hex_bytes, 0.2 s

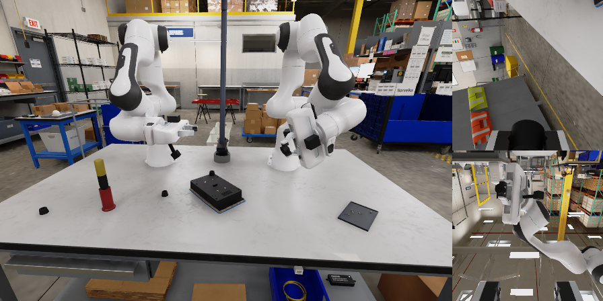R -117 181 706, 100 0 -6, 6 0 100, 43. L 192 212 613, -88 39 -28, 39 92 6, 25. Camera 487, 0 34 94, 100 -1 0

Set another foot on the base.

8008007FF8018008007599166CF9908F48CC82CFEC
